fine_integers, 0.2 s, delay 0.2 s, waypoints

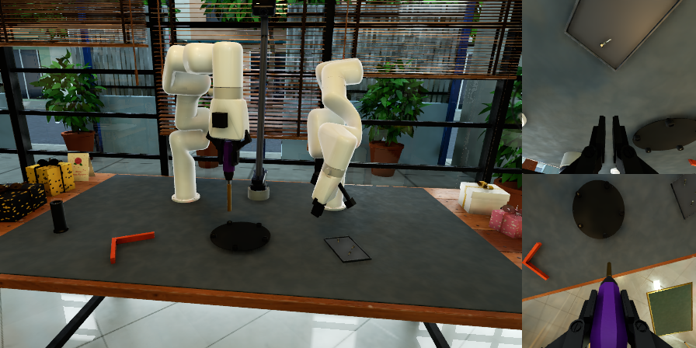R 566 -26 332, -1 0 -100, 28 96 -1, 29. L 355 244 103, -17 -23 -96, 83 -55 -2, 9. Camera 1378 137 528, -95 -9 -29, -10 100 2
56622,-2608,33188,-4488,-31013,89,2936,35455,24391,10310,26316,14177,-4032,930

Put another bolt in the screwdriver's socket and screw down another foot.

56619,-2599,33277,-4624,-30994,86,40,37943,27571,9898,22363,21166,-2836,965
